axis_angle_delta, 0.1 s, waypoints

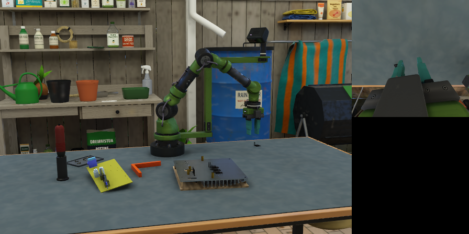R 46 427 93, 1 0 -100, 20 -98 1, 36. Camera 1863 -316 510, -97 19 -17, 19 98 -1

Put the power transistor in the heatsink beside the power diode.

position: -3.4 2.7 -1.9; rotation: 0.10 0.06 0.99 2.0
